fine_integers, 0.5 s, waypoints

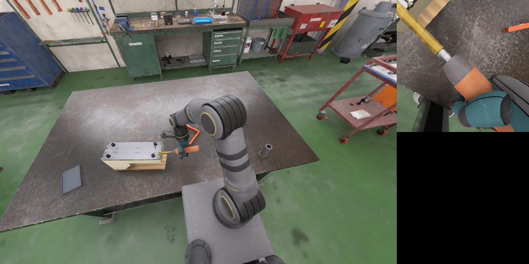R 299 160 926, -87 11 -47, 43 -28 -86, 0, tips 30 55 86, 17 30 60, 5 29 59. Base. Camera 12 145 1550, 58 -12 -81, -20 -98 0
29897,15955,92646,-18262,-12745,9852,0,3011,5467,8555,1657,2977,5977,467,2909,5910,0,0,0

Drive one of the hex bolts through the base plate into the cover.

29573,14919,92301,-18312,-12737,9868,0,2792,5814,8316,1773,3780,4480,488,3901,4698,-2,-1,0
